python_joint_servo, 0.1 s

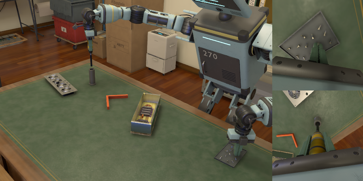R joints 134 63 -112 45 -80 93 11, 510 -664 254, 0 0 -100, -50 -87 0, 33. L joints 71 60 -63 103 67 -83 84, 457 360 15, 0 0 -100, -71 70 0, 2. Torso joints 422. Base. Camera 1550 775 918, -62 -62 -48, -71 70 2
right.servo_j([2.342, 1.092, -1.951, 0.781, -1.404, 1.622, 0.184])
right.gripper.move(0.033)
left.servo_j([1.240, 1.054, -1.099, 1.794, 1.174, -1.443, 1.471])
left.gripper.move(0.002)
torso.move(0.422)
base.move(0.000, 0.000, 0.000)

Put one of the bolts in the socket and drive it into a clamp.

right.servo_j([2.344, 1.092, -1.951, 0.783, -1.405, 1.623, 0.186])
right.gripper.move(0.000)
left.servo_j([1.238, 1.054, -1.099, 1.792, 1.174, -1.441, 1.470])
left.gripper.move(0.000)
